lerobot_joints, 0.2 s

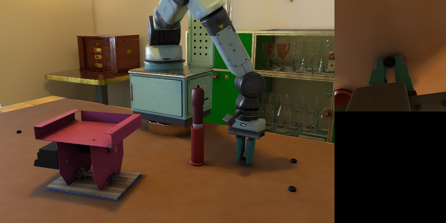R joints -44 63 31 109 -72 31 -50, 170 380 19, 4 0 -100, 3 100 0, 18. Camera 1062 734 417, -79 -56 -26, -57 82 -2
{"j1.pos": -43.8, "j2.pos": 63.0, "j3.pos": 31.2, "j4.pos": 109.1, "j5.pos": -72.3, "j6.pos": 31.3, "j7.pos": -50.3, "grip.pos": 19}

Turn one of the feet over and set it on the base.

{"j1.pos": -41.9, "j2.pos": 64.3, "j3.pos": 32.4, "j4.pos": 108.5, "j5.pos": -71.0, "j6.pos": 30.6, "j7.pos": -53.1, "grip.pos": 14}
